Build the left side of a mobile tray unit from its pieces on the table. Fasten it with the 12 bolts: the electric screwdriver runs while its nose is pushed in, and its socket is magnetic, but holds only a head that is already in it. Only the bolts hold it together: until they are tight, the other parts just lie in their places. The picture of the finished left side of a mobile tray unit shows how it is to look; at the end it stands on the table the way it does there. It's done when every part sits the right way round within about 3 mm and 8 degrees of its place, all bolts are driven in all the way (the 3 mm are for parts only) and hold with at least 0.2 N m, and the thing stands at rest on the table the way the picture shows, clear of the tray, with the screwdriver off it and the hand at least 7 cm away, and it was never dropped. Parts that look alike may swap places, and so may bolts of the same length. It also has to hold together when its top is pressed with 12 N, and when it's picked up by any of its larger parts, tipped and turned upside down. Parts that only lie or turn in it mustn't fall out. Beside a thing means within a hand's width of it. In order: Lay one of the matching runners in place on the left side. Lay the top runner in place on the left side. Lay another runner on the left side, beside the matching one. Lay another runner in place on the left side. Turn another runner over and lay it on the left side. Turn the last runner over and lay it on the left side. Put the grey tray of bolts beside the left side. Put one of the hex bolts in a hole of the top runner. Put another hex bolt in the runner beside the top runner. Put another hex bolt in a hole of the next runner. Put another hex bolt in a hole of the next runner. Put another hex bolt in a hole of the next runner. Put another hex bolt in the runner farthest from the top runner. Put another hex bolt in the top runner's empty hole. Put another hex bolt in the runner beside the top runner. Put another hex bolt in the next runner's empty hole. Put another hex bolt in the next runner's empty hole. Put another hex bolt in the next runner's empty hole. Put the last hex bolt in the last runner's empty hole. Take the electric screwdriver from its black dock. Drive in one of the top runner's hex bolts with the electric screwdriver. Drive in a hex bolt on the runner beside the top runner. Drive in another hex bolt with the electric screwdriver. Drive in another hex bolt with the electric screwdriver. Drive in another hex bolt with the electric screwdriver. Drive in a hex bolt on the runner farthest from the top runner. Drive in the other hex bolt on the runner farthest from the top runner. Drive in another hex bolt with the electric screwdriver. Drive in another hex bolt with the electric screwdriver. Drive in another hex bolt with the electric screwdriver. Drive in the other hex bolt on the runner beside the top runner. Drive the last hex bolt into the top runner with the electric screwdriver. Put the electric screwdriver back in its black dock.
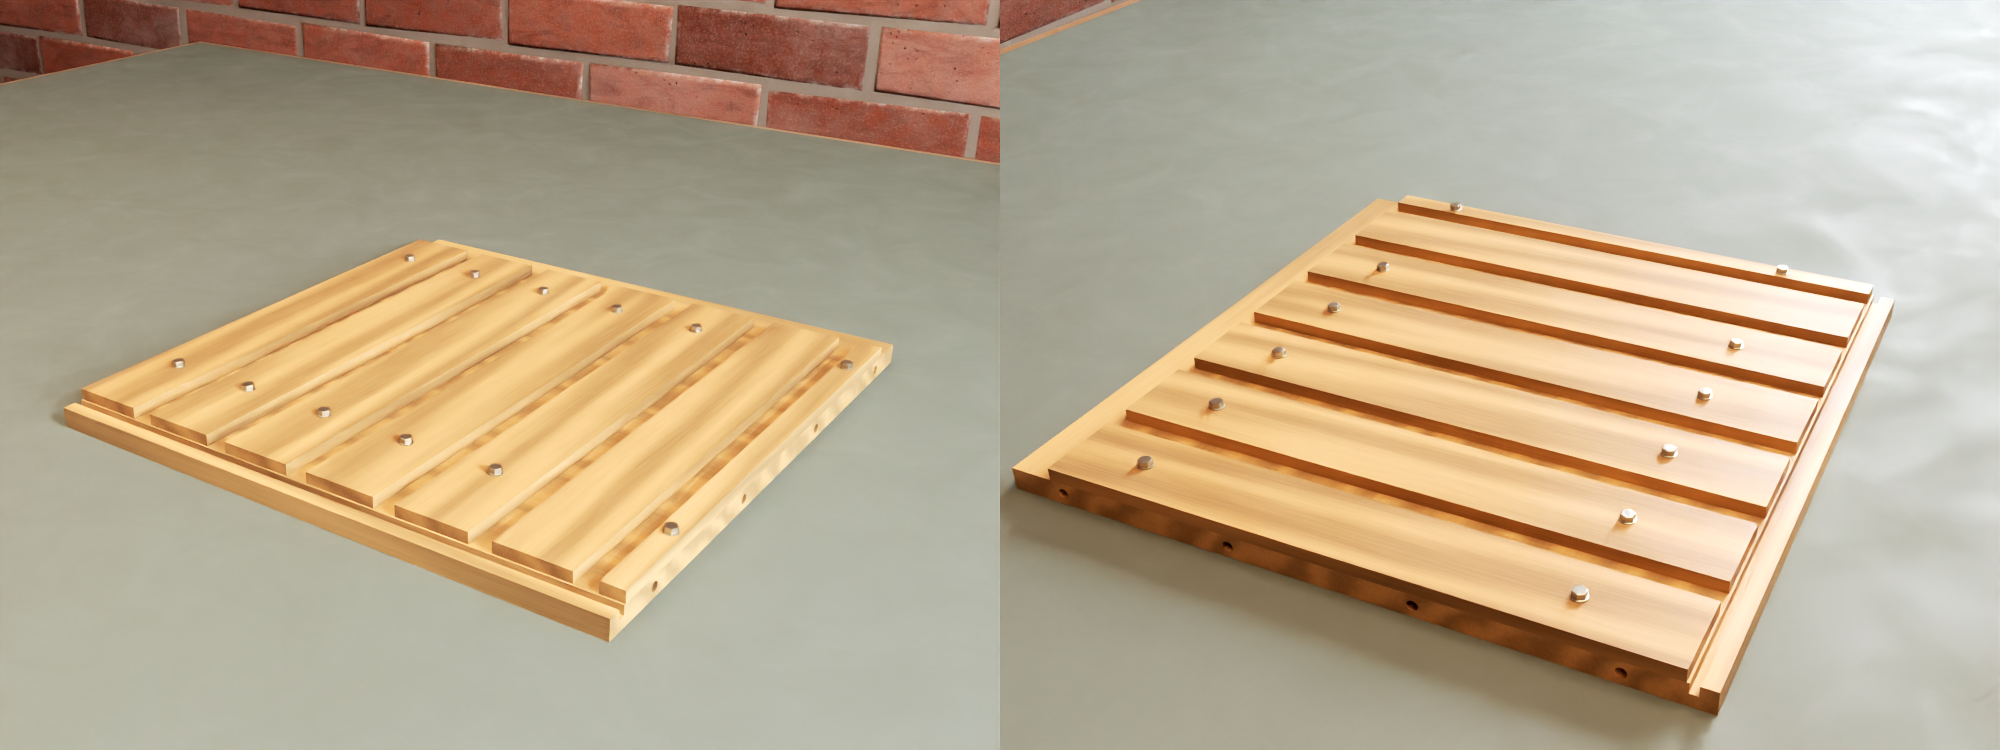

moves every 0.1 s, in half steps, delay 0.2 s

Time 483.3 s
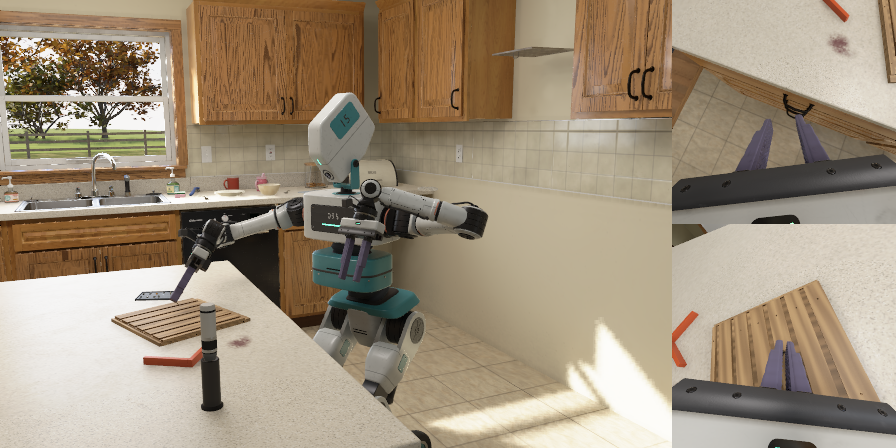C510 R371635702461571441451538578006e390604814 L506609664474591467421500562039e595571674

R543492406496432539500
R542496411496436539500
R539500419496442535500e503486457
R529506434497456527500
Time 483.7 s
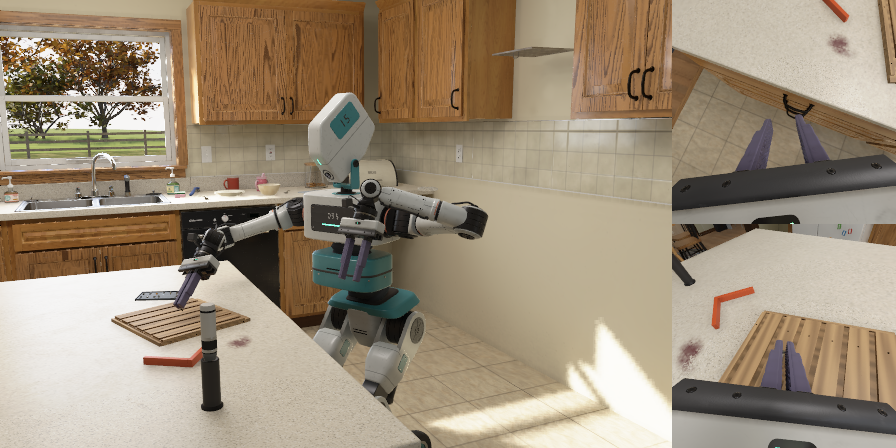C510 R381633681477559423410517540006e390605806 L506609664474591467421500562039e595570674

R515514452498472516500
R505520471499486508500
R500516486
R500510496
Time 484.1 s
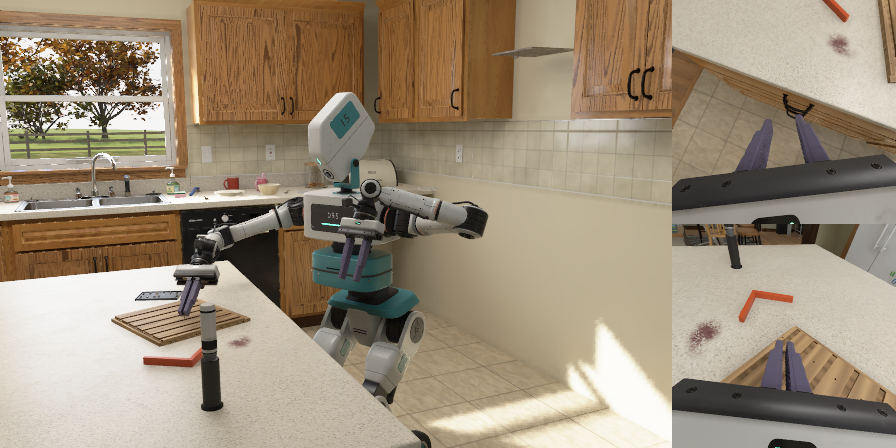C510 R386635667491555417401501511006e392603798 L506609664474591467421500562039e595570674

hold
hold
hold
R500500500
hold
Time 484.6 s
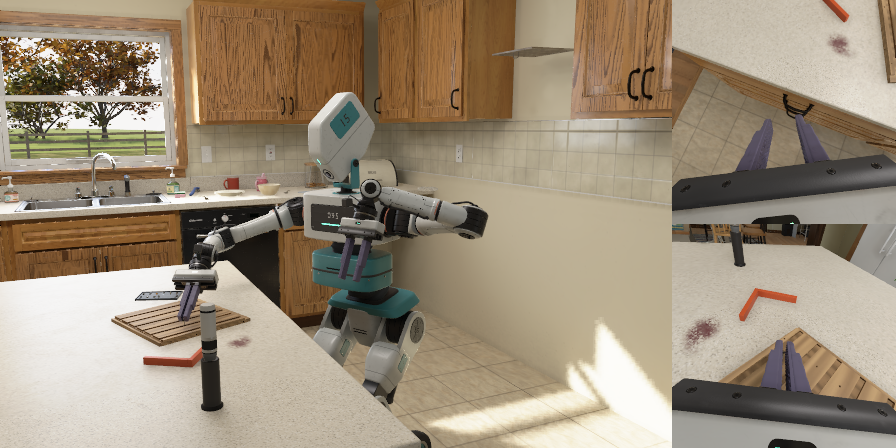C510 R386637666491555417401500511006e392604798 L506609664474591467422500562039e595570674

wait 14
R499500492
R497502474
R495502456
R494502446498500500500
R495504454
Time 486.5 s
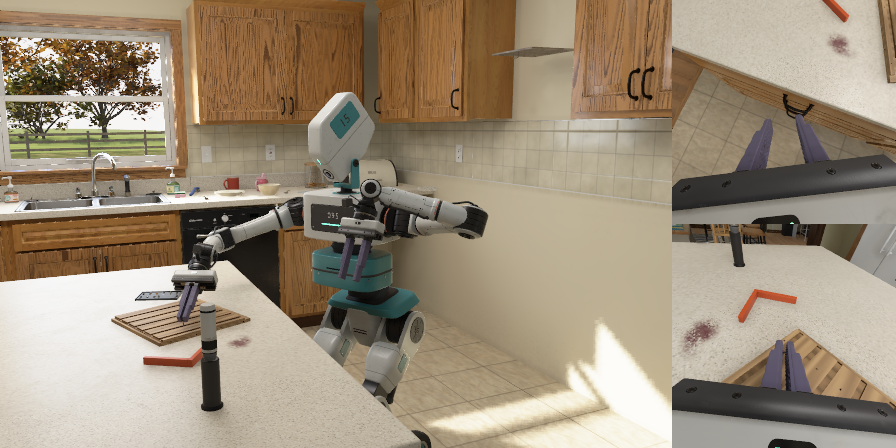C510 R386637662491555417401500511006e394604792 L506609665474591467421500562039e595570674

R495508470
R496508484
R499508490
R499508494
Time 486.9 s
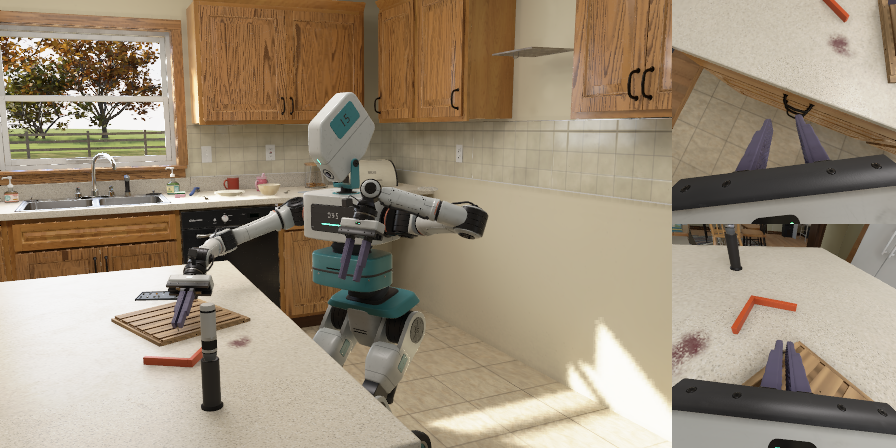C510 R385639654491554416401500511006e397604785 L506609664474591467421500562039e595570674

R500506498
R500504500
R500502498
R500502496
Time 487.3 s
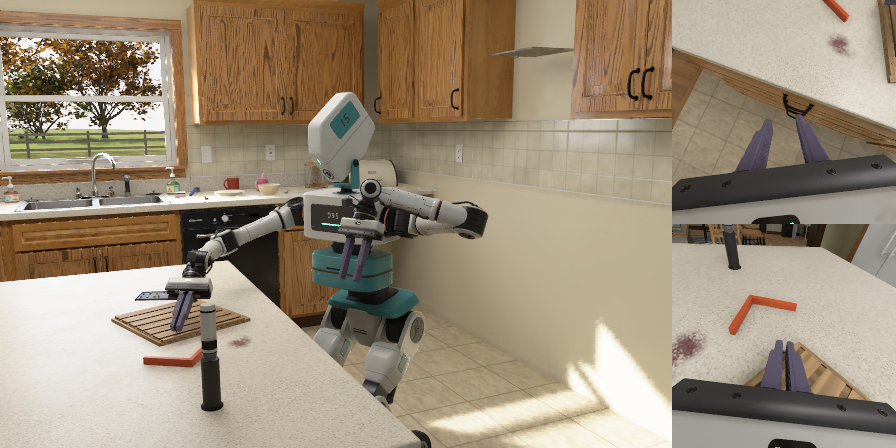C510 R385640653491554416401500511006e397605784 L506609664474591467422500562039e595570674

R500502496498500500500
R500502498494500501500
R498502500490500501500
R498502502486500502500
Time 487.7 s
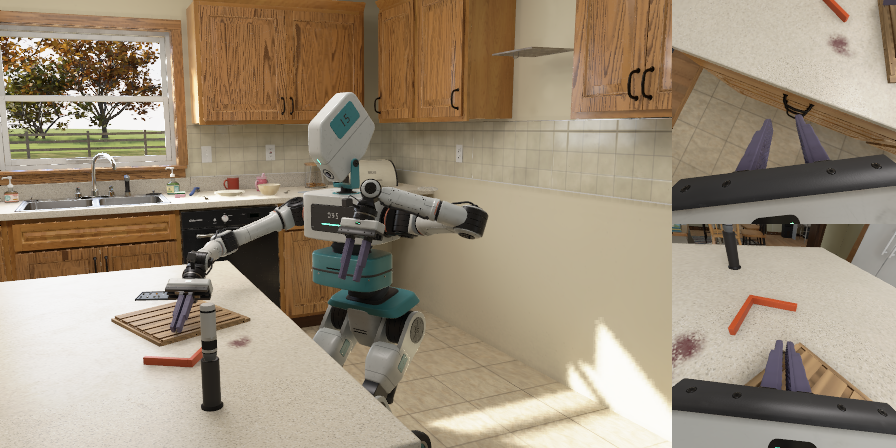C510 R385640652491553416401500511006e398605784 L506609664474591467422500562039e595570674

R500502504482502502500
R501502506478500503500
R503504508480500502500
R501504506482500502500
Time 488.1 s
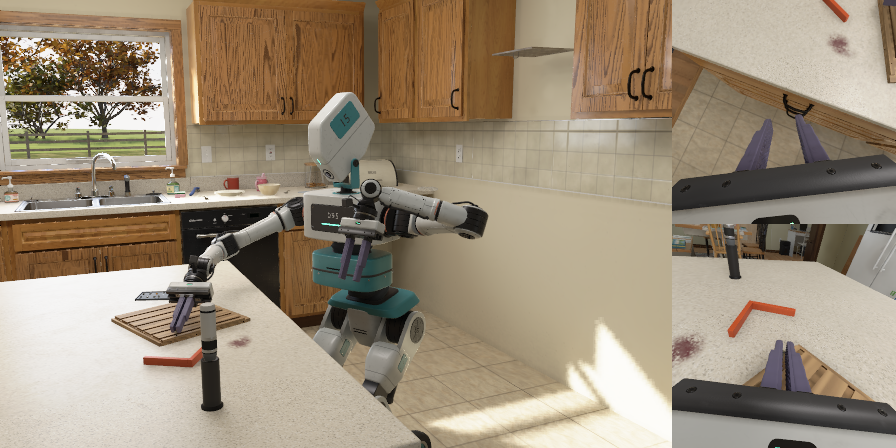C510 R384640653490541410401500511006e398611789 L506609664474591467422500562039e595570674

R502506504488500501500
R500508504494500499500
R500500500496500500500
R500500500
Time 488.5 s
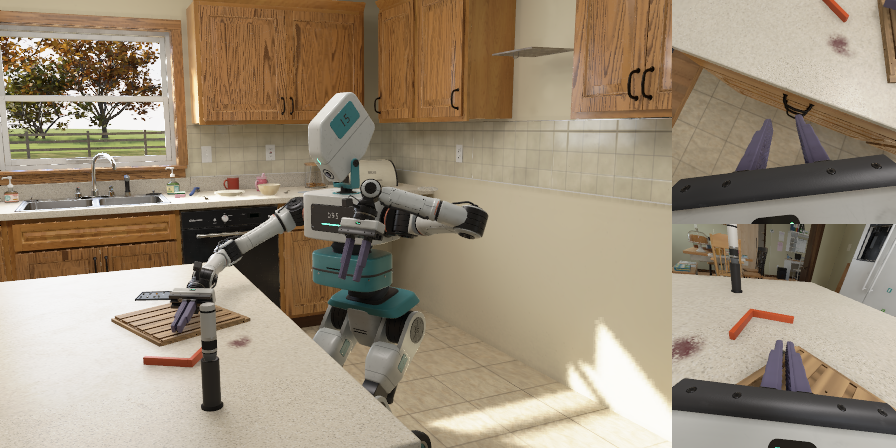C510 R385641654489530405401500511006e399617793 L506609664474591467422500562039e595570674

hold
hold
hold
hold
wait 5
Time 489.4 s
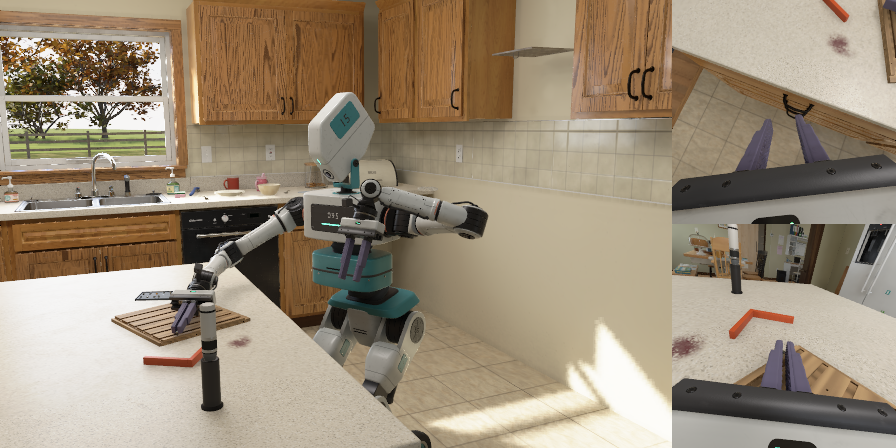C510 R385641654489529405401500511006e399617793 L506609664474591467422500562039e595570674

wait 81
R500500500500500500515
R500500500500500500508
hold
hold
hold
R500492500
R498482502
R493474513504500500500
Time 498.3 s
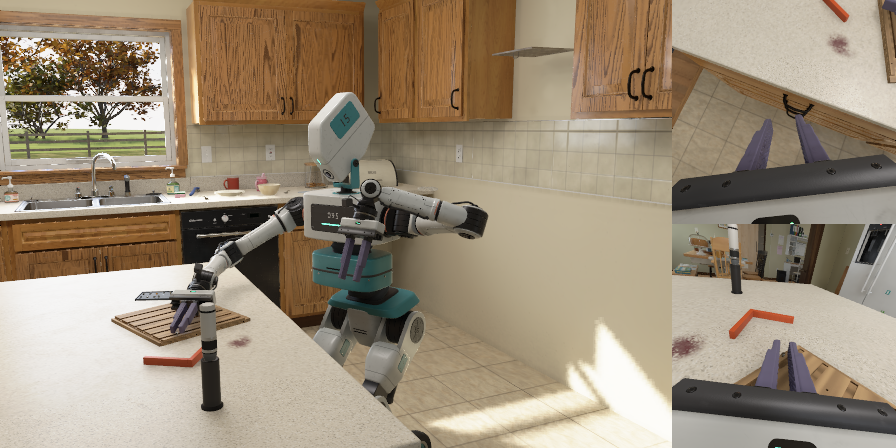C510 R385641654489529405401500511014e399617793 L506609664474591467422500562039e595570674

R487470528510500499500
R476480551518498498500e462444537
R468496572526498497500
R462504587532498498500
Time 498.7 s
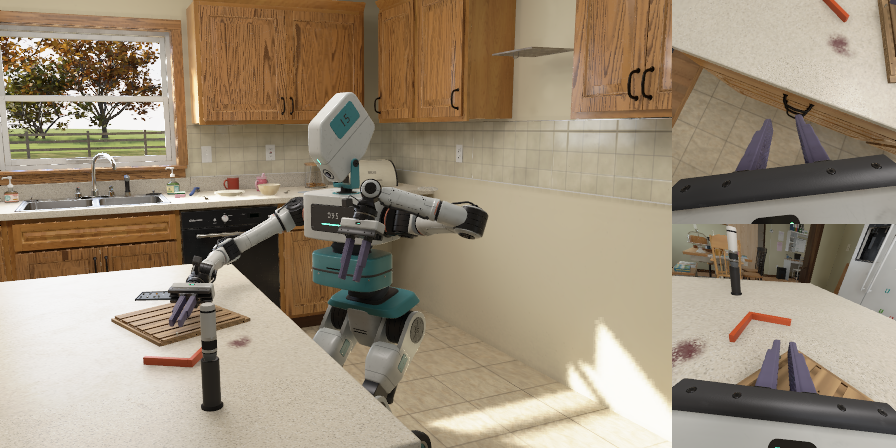C510 R383635658490534406401500511014e394610798 L506609664474591467422500562039e595570674

R462506591534496498503
R463508593534496498500
R461510597534498498497
R461508597534498496500
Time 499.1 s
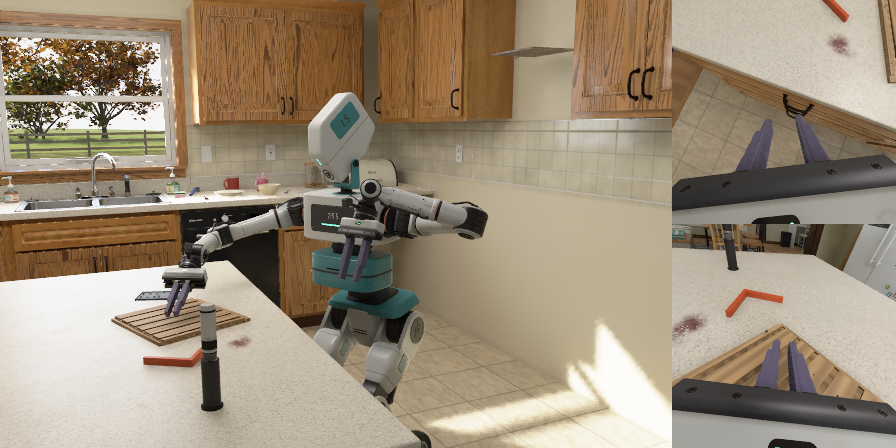C510 R374636678491555417400499510014e388599810 L506609664474591467422500562039e595570674

R461506597532498496500
R461506597532498498500
R461506597534498498500
R461504595534498498500
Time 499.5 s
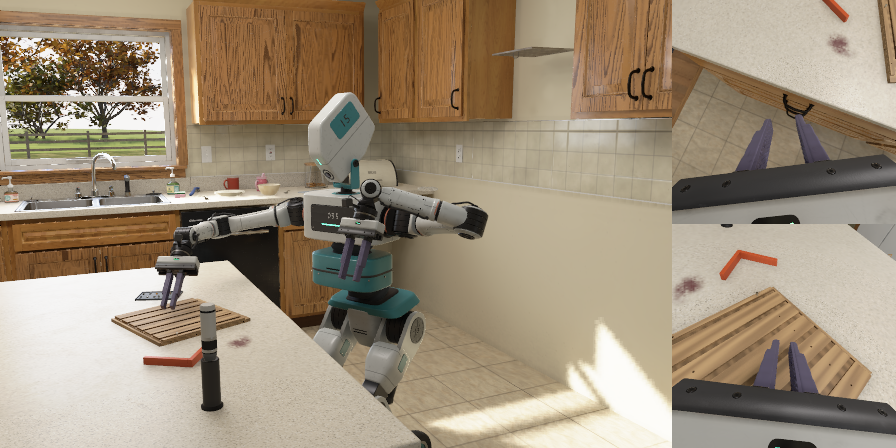C510 R366637699494573432400499508014e387593819 L506609664474591467422500562039e595570674

R459506597534498498500
R459506597534498498500
R459504597534498498500
R459504597536498498500
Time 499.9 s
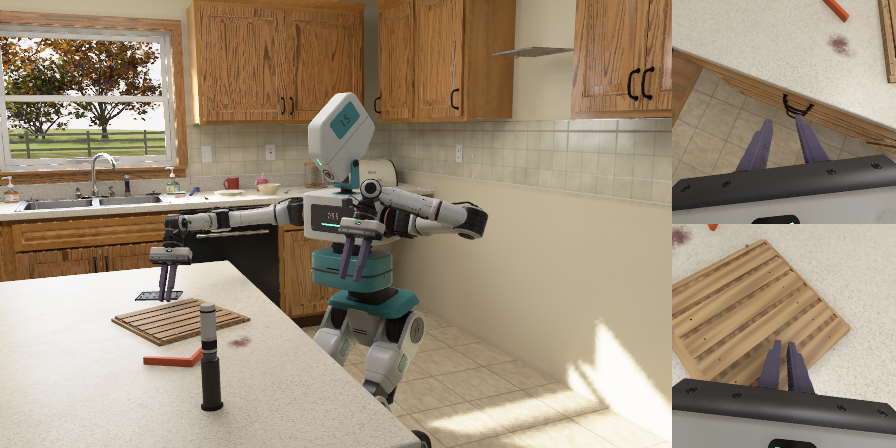C510 R357638721496588452400498506011e387588823 L506609664474591467422500562039e595570674

R457504600534498498500
R457502600534498498500
R459502599534500498500
R461502595534498498500
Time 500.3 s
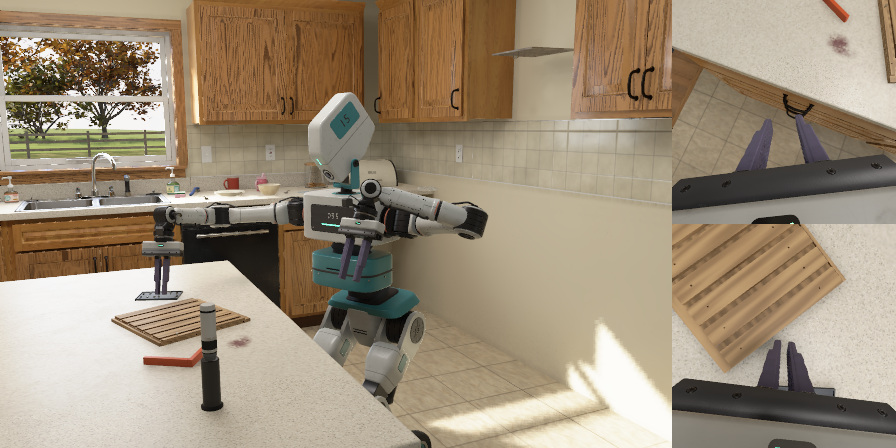C510 R348639743498597476400499504011e386585823 L506609664474591467422500562039e595570674

R459502595534498498500
R465508583528500499500
R475512561522500499500
R484516538514498500500
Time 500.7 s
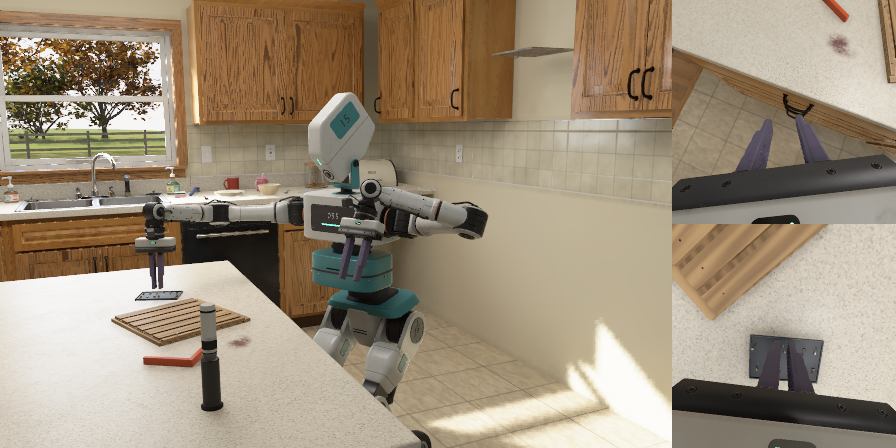C510 R340639764501600500400501503011e386583822 L506609664474591467421500562039e595570674

R494516515506498501500
R496512504
hold
hold
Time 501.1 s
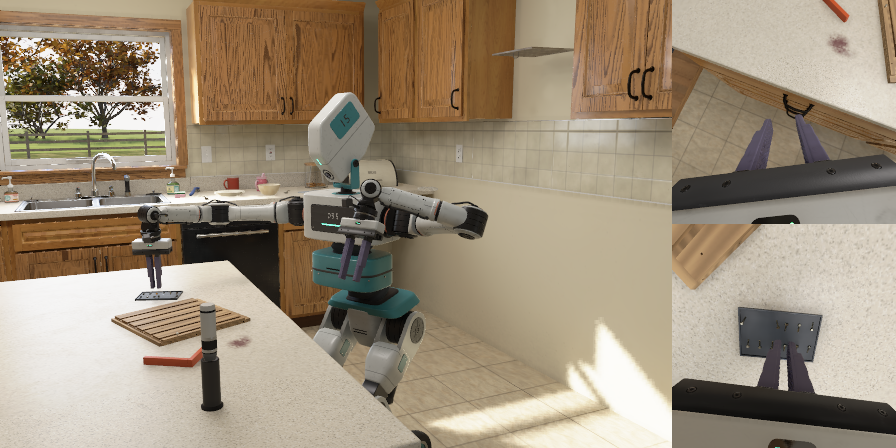C510 R337643771501600508400500502011e386583821 L506609664474591467422500562039e595570674

hold
hold
hold
hold
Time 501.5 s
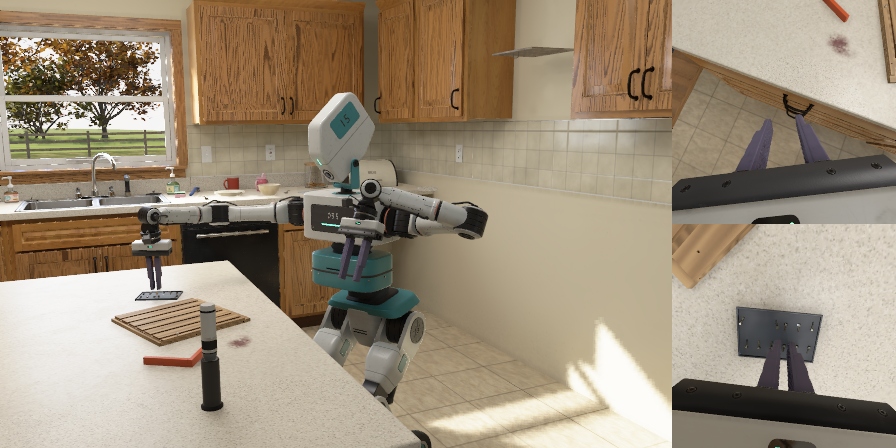C510 R337643771500600508400500502011e386583821 L506609664474591467422500562039e595570674

hold
hold
hold
hold
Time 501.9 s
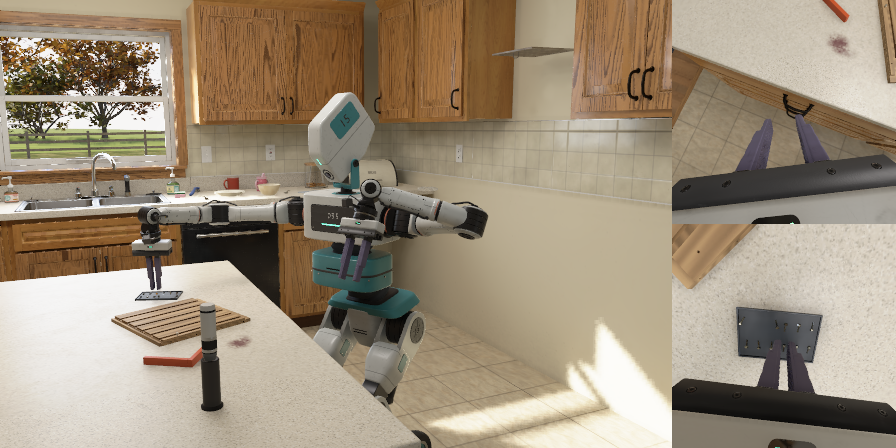C510 R337643771500600508400500502011e386583821 L506609664474591467422500562039e595570674

hold
hold
hold
hold
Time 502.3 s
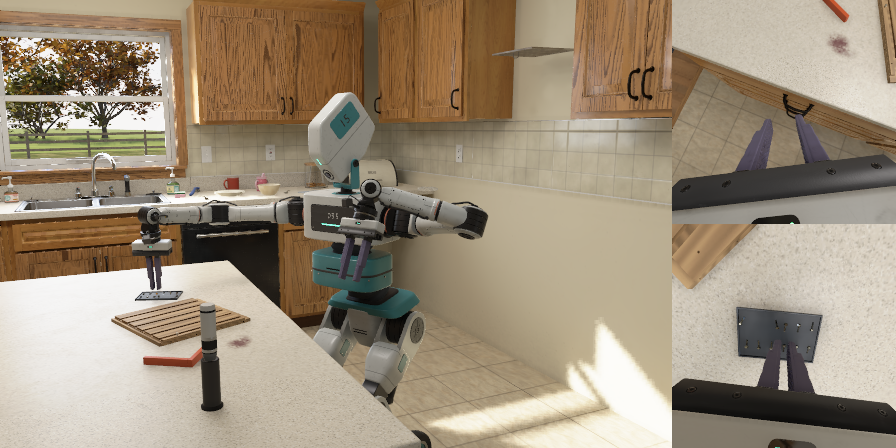C510 R337643771500600508400500502011e386583821 L506609664474591467422500562039e595570674

hold
hold
hold
hold
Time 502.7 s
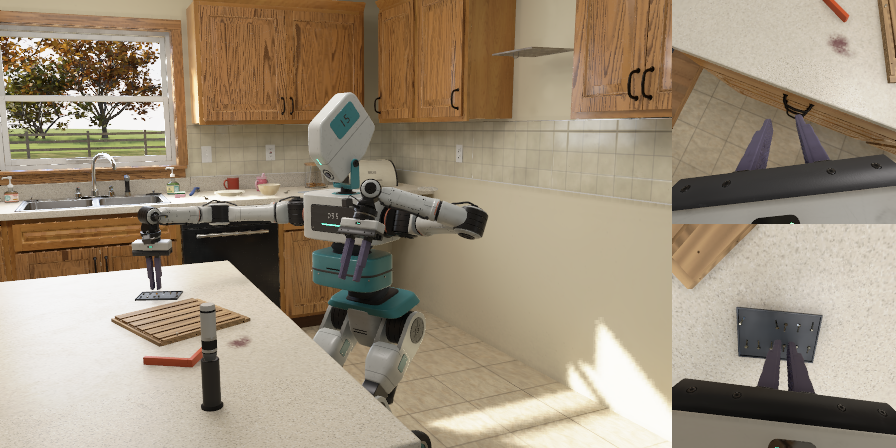C510 R337643771500600508400500502011e386583821 L506609664474591467422500562039e595570674

hold
hold
hold
hold
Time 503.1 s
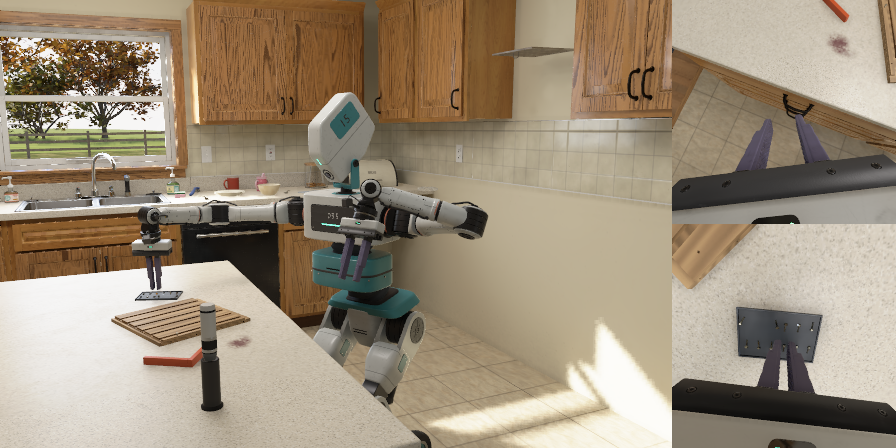C510 R337643771500600508400500502011e386583821 L506609664474591467422500562039e595570674

hold
hold
hold
hold
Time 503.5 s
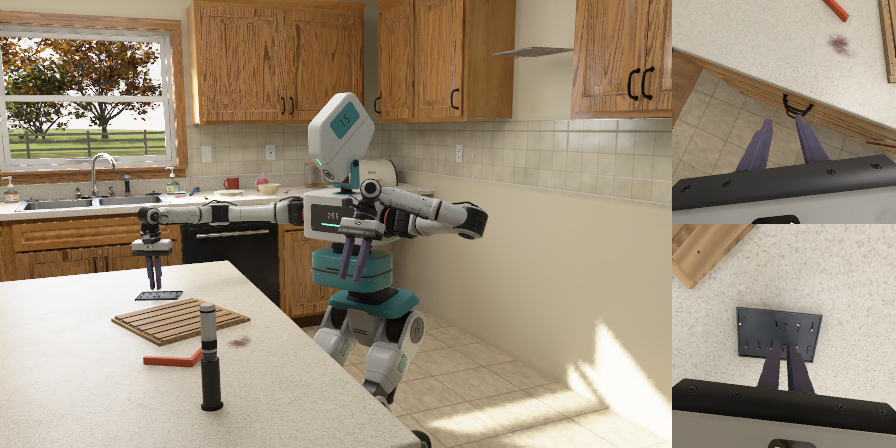C510 R337643771500600508400500502011e386583821 L506609664474591467422500562039e595570674

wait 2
R500506500
R500512500
R500520498
R498522498e500500496
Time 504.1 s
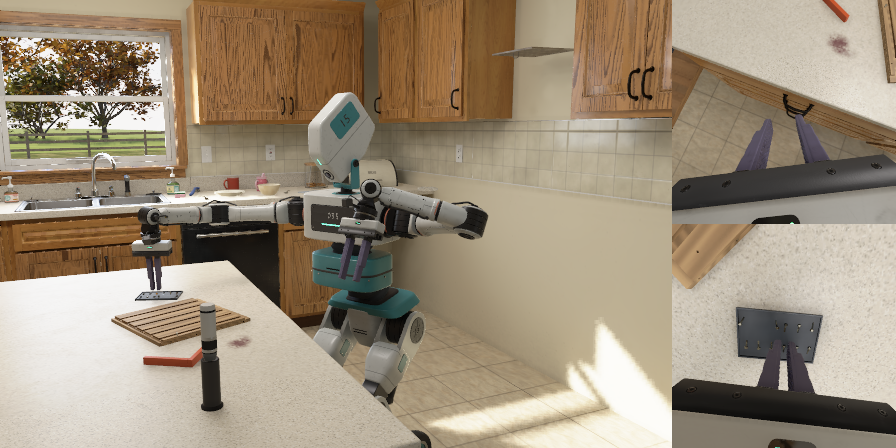C510 R337644771500600508400500502011e386584821 L506609664474591467422500562039e595570674

R500518498 Le500502500
R500512500e500500500
R500508500 Le498506498
R500502500500500500500e500494498
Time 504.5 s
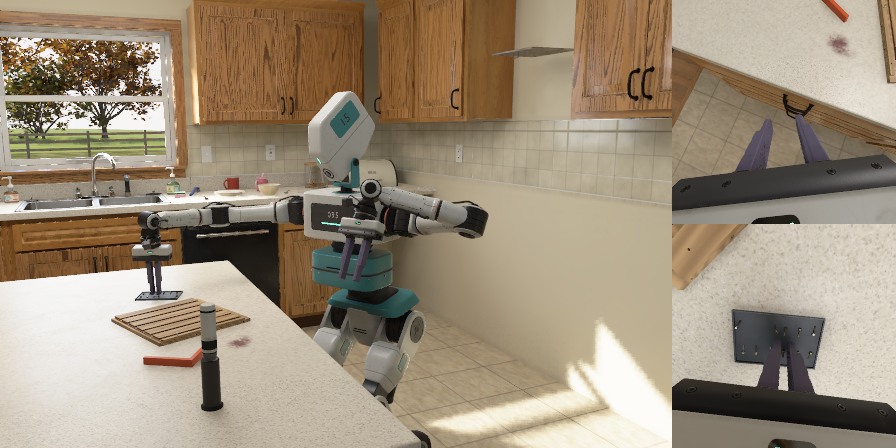C510 R337648771501600509400500502011e386585821 L506609664474591467422500562039e595570675

Le498506500
R498502500e500498500
hold
hold
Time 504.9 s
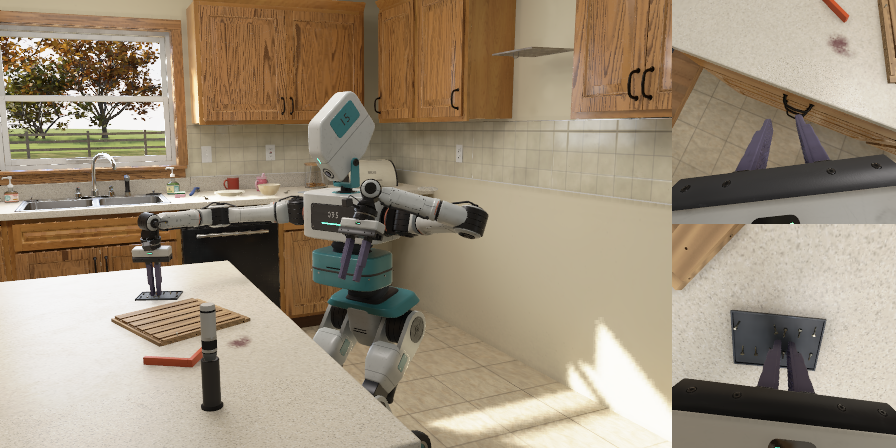C510 R337648771501600509400500502011e386585821 L507609664474591467421500562039e595570674

hold
R500502500500500500489
hold
hold
hold
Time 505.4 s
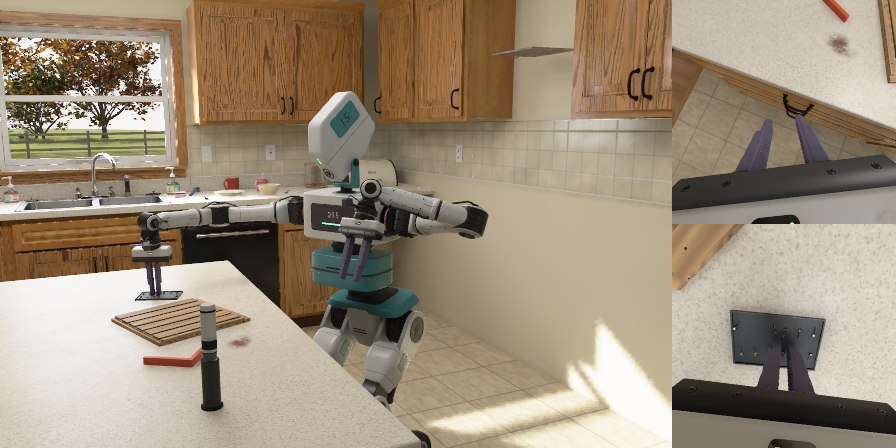C510 R336648771500600508400500502011e386584821 L506609664474591467422500562039e595570674

hold
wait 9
R502494500
R502484500
R503470490498500502500
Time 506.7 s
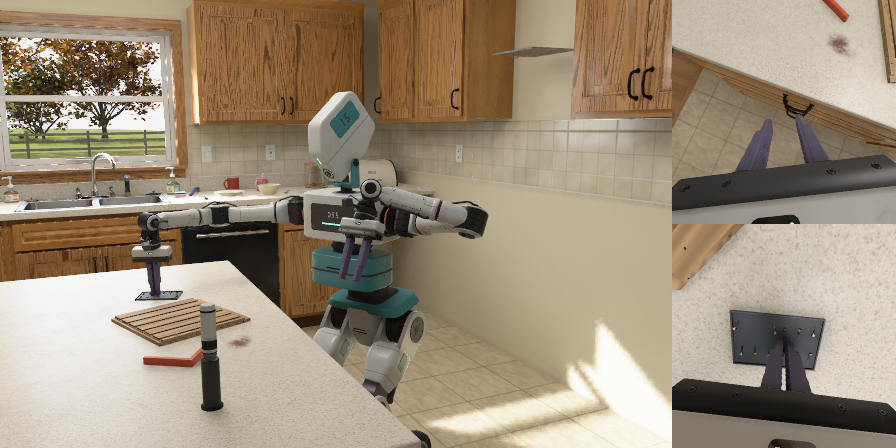C510 R337648771500600508400500502006e386584821 L506609664474591467422500562039e595570674

R509460473495502507500
R520464449489504513500
R530476426482504520500
R536486409476506521500
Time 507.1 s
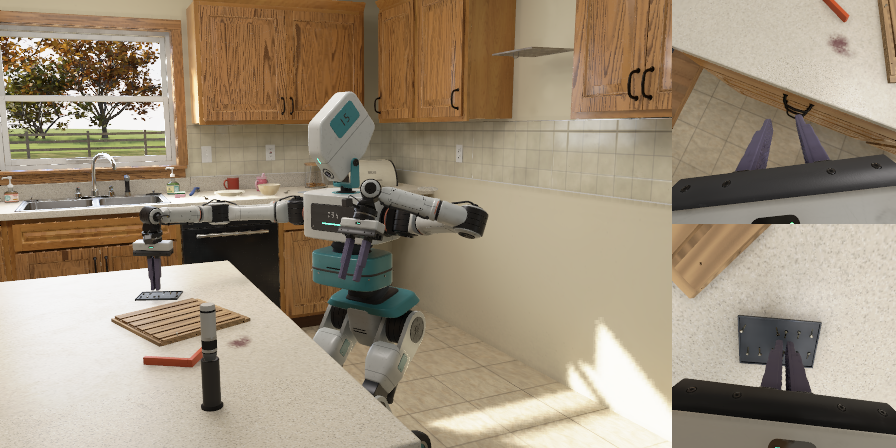C510 R339641765495600504400495504006e386582822 L506609664474591467421500562039e595570674

R539492403472506519500
R542492398468504518500
R544492398465504514500
R544492398463504510500
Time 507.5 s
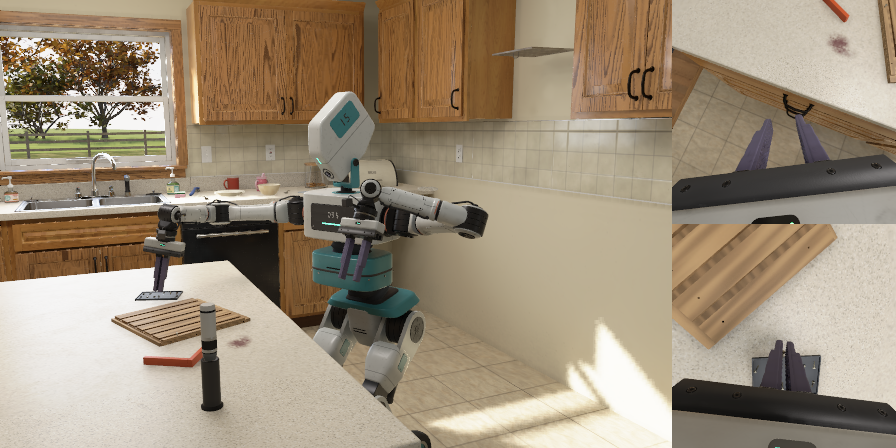C510 R347638743479597485403480510006e386584824 L506609664474591467421500562039e595570674

R544492396459502509500
R544490396456502505500
R546488396456500499500
R546488394455498495500e501518488
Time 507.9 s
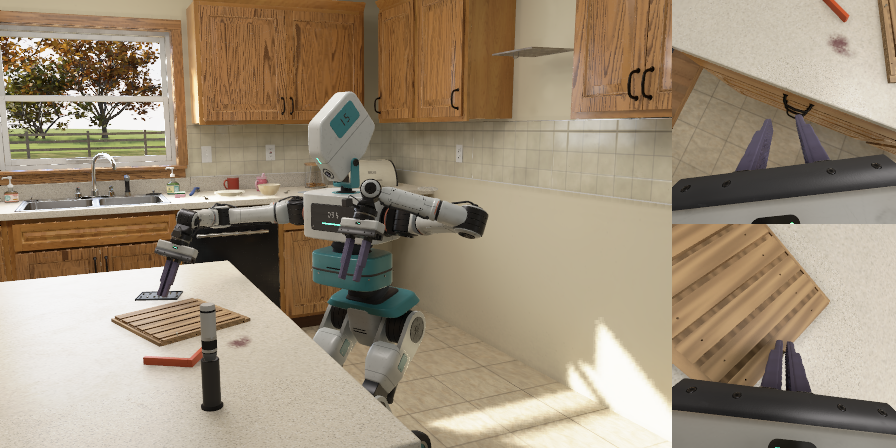C510 R357636720471586458405478520006e387587822 L506609664474591467422500562039e595570674

R548488396455498493500
R546488398455496491500
R545492402456496489500
R533502420465496490500
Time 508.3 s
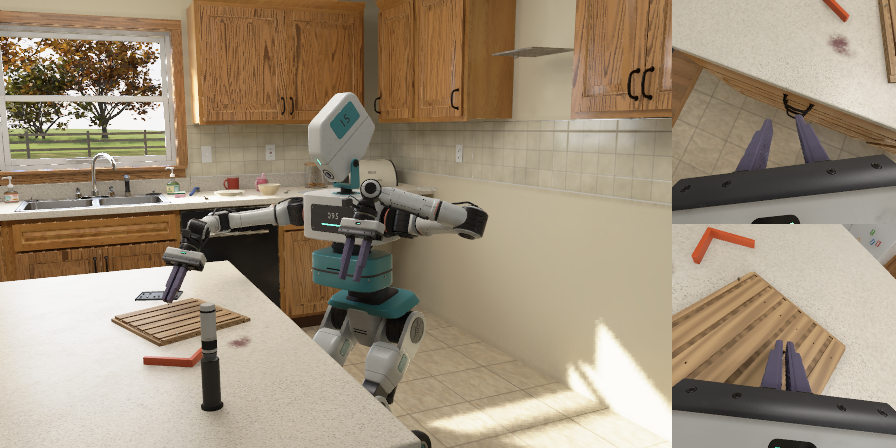C510 R368634697476569431403490524006e387593818 L506609664474591467421500562039e595570674

R519512441475498493500
R508516463486498498500
R500518480
R497512492500500500500
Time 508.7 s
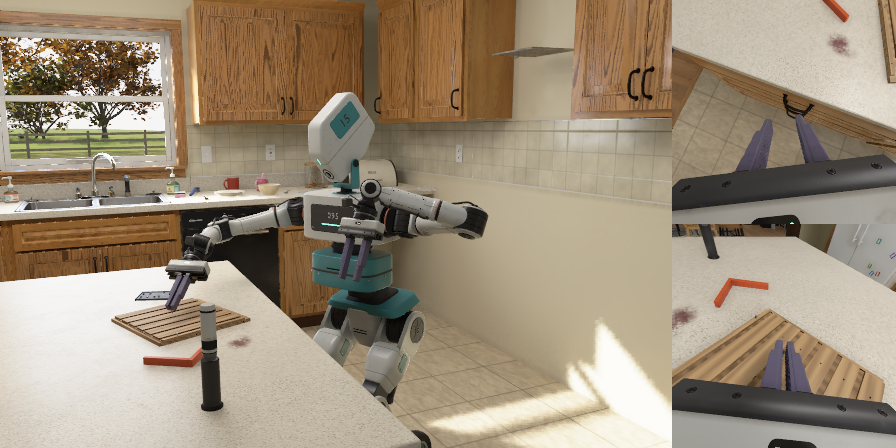C510 R373635683481555419403500523006e388600813 L506609664474591467422500562039e595570674

hold
hold
hold
R500502500
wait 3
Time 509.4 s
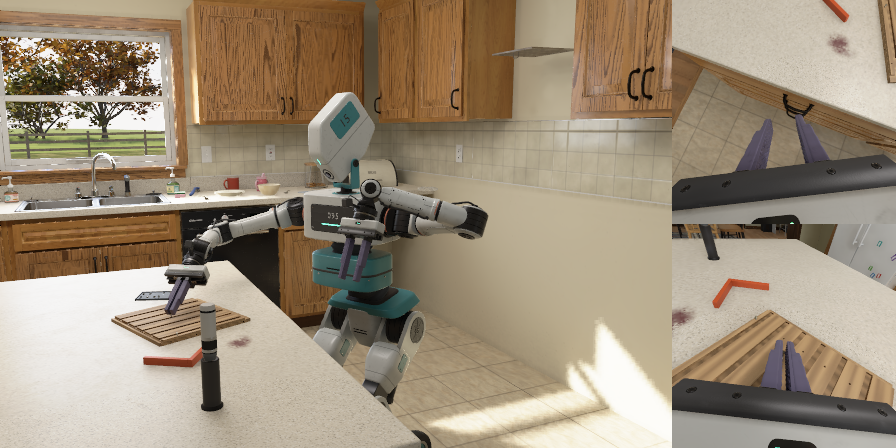C510 R373637682481555419403500523006e389600812 L506609664474591467422500562039e595570674

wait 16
R500500496
R496502480
R492502463498500500500
R488502451
R488502449
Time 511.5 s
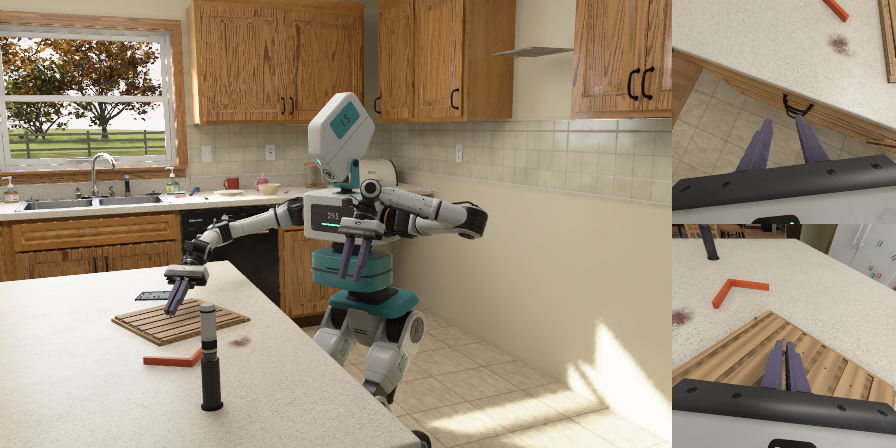C510 R372637679481555419403500523006e389601808 L506609665474591467421500562039e595570674

R492506465
R496508480498502502500
R497510490
R499510492
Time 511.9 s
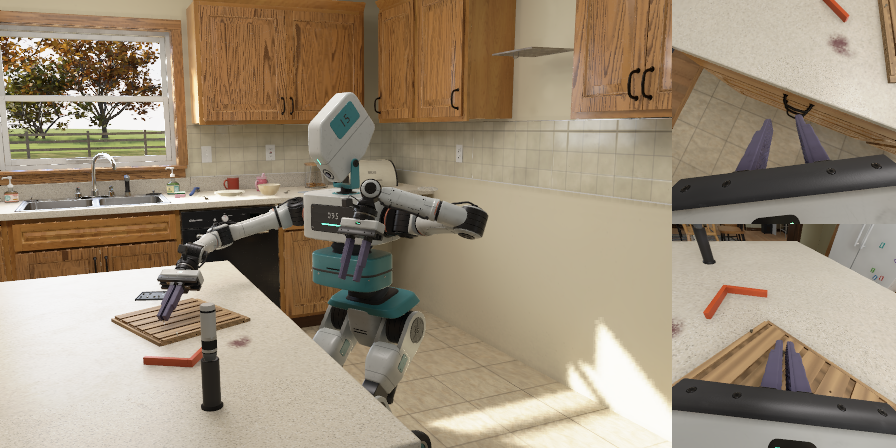C510 R370638670481554418403500523006e391602800 L506609664474591467421500562039e595570674

R500506496
R500504498
R500502498
R500502496
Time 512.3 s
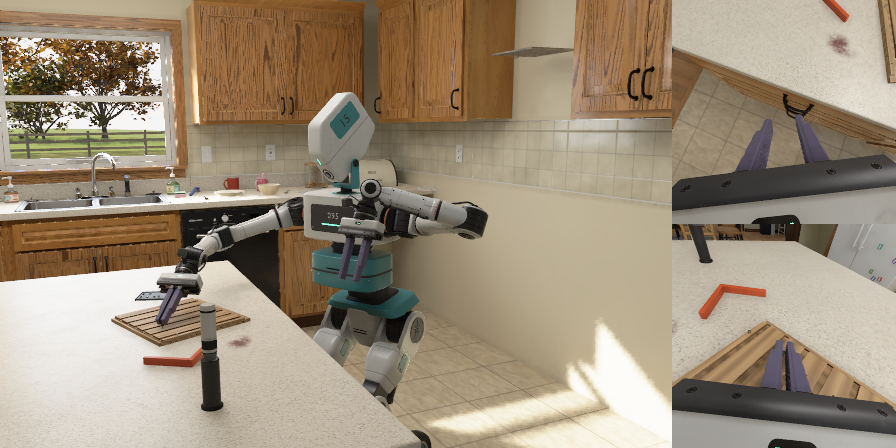C510 R370640668480554418403500523006e391603799 L506609664474591467422500562039e595570674

hold
R500500498496500500500
R498502500492500501500e499502510
R498502502488500501500
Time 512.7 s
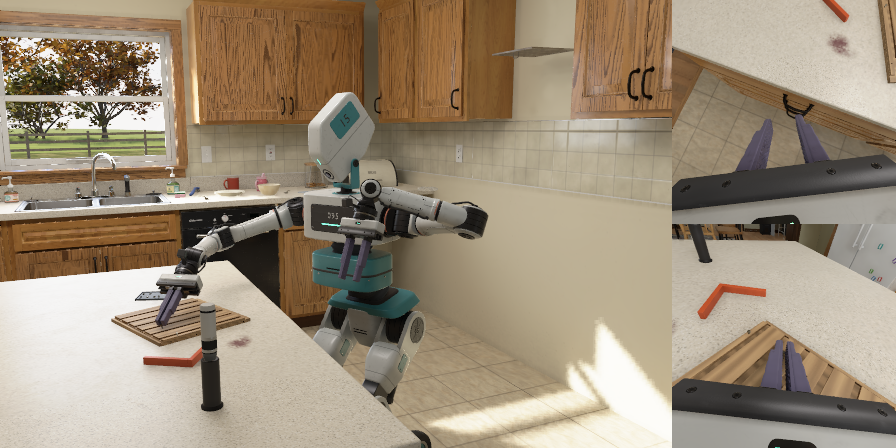C510 R370640668480553418403500523006e392603798 L506609664474591467422500562039e595570674

R500502502482500504500
R502502504478500505500
R503504506478500505500
R503504506482500504500
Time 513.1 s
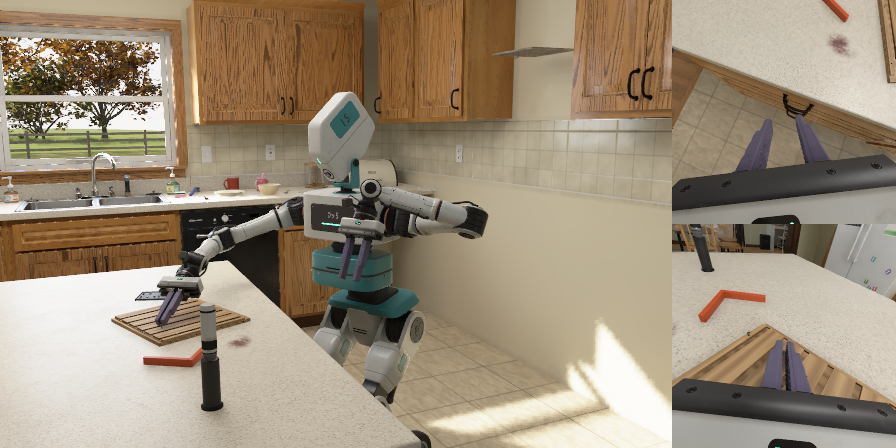C510 R369640668479542412403500523006e392608803 L506609665474591467422500562039e595570674

R502506504488500503500
R502508502492498501500
R502508502
R502508502500500500500
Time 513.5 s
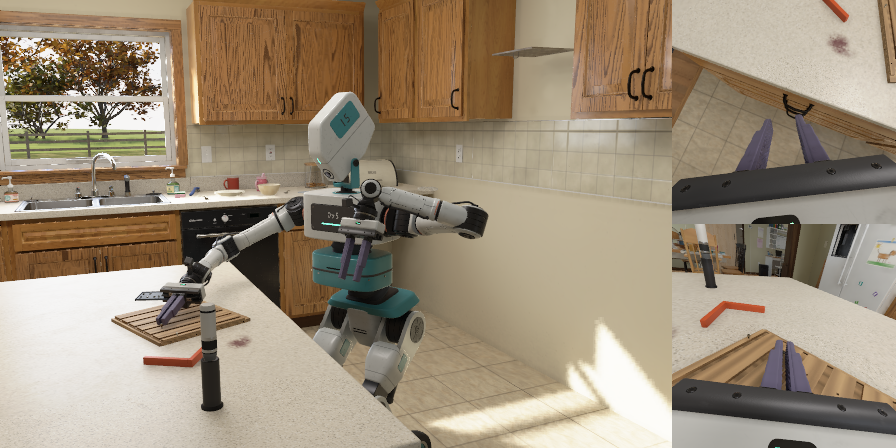C510 R370640669478529407403500523006e395616806 L506609665474591467422500562039e595570674

hold
hold
hold
R500506500
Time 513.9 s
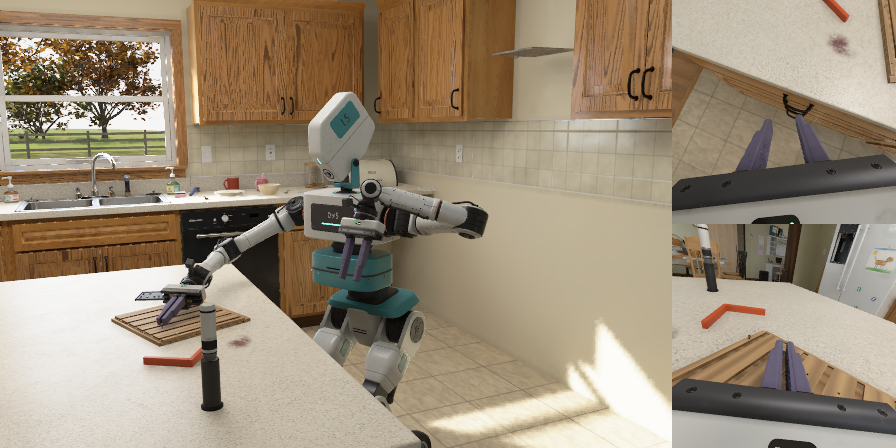C510 R370640669478527406403500523006e396617807 L506609665474591467421500562039e595570674

R500500500504500498500
R500496498514500496500
R500498496530500495500
R498500496535500492500
